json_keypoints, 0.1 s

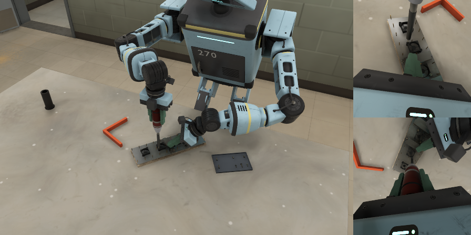R 593 -76 191, 0 0 -100, -1 100 0, 36. L 558 -36 43, 27 -69 -67, -93 -35 -1, 0. Base. Camera 1352 357 921, -70 -32 -64, -42 91 0
{"right": {"points": [592.1, -75.1, 310.8, 592.9, -103.7, 190.9, 592.2, -47.5, 190.7]}, "left": {"points": [525.3, 47.2, 123.0, 548.5, -39.7, 42.9, 567.2, -32.6, 43.1]}, "base": [0.0, 0.0, 0.000]}

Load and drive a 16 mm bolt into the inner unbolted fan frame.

{"right": {"points": [592.0, -74.7, 311.3, 592.7, -98.5, 191.4, 592.2, -51.8, 191.2]}, "left": {"points": [525.1, 46.9, 119.0, 547.9, -39.2, 38.1, 566.6, -32.1, 38.2]}}
